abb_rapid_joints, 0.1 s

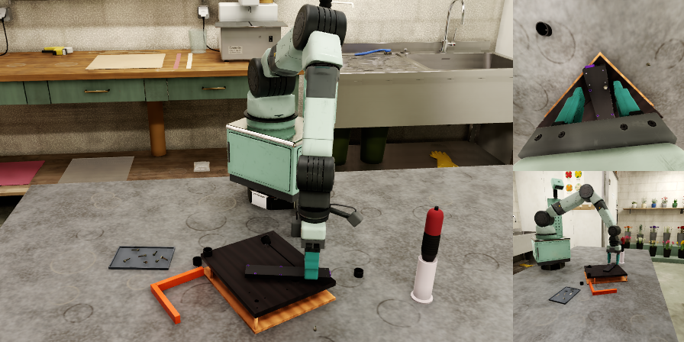R joints -58 56 -15 93 23 34 86, 353 356 80, -1 0 -100, 83 55 -1, 55. Camera 1141 840 712, -71 -58 -40, -63 78 0
MoveAbsJ [-57.7,56.1,-14.8,93.2,22.8,33.8,86.3], vmax, fine, tool0;
g_MoveTo 54.6;

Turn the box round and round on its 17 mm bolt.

MoveAbsJ [-57.7,56.3,-14.8,93.1,22.8,33.7,86.2], vmax, fine, tool0;
g_MoveTo 51.6;
